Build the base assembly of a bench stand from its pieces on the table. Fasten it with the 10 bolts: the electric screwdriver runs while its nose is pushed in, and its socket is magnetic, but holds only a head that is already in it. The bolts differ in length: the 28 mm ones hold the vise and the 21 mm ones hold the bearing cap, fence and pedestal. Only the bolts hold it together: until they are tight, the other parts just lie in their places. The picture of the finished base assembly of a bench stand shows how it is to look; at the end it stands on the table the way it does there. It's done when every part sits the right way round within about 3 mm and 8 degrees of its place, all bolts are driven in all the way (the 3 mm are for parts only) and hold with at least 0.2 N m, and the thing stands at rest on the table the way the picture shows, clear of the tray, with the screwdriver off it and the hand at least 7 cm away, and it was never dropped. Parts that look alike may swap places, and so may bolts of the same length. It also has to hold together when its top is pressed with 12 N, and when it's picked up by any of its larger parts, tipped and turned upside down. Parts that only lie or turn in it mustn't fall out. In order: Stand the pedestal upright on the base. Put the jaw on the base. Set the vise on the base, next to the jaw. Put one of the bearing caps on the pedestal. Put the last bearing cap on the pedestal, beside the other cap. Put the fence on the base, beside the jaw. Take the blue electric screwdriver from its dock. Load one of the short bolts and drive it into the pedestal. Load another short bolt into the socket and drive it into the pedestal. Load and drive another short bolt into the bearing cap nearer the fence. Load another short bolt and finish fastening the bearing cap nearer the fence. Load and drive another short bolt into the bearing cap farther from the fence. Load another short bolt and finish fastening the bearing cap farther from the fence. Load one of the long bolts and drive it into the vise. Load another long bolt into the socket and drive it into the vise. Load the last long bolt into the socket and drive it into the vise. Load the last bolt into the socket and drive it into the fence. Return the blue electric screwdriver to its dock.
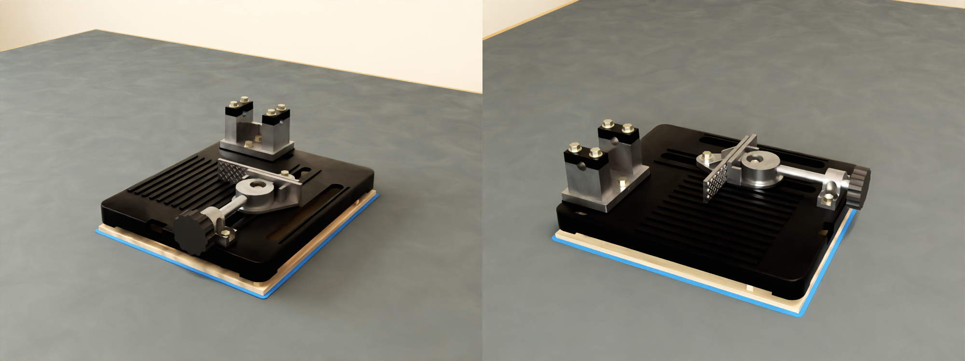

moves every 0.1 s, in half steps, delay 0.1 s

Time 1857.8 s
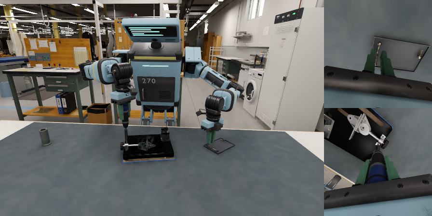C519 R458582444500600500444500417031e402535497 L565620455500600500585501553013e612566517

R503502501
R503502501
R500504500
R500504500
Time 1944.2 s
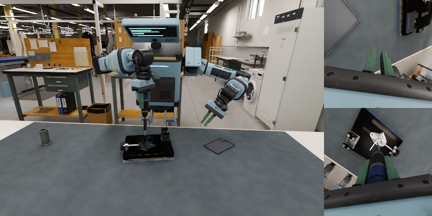C519 R480570444500600501444500417031e422526493 L561604477446584497418448524013e632552543

R493546492 L568524495528450462500
R499526498 L565528494522446464500
R501510502 L563532494518444463500
L559536494515446462500
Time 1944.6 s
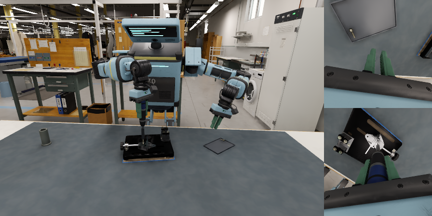C519 R479579442500600500444500417031e421532493 L575610476472596498406473481013e632551542

L554538493511448463500
L545540496505456471500
L531536498502470479500
L517526501502482487500
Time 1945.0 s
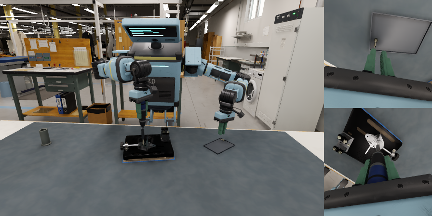C519 R479579442500600500444500417031e421532493 L586618474496600499415496448013e630554539

hold
L500502500
hold
hold
L500500500
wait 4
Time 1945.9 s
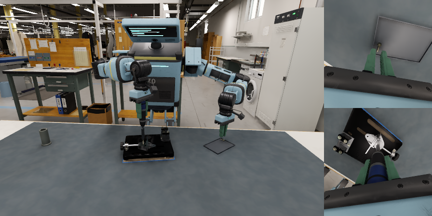C519 R479579442500600500444500417031e421532493 L587621474500600500417500443013e629556538

hold
hold
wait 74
R500500500
R500504500
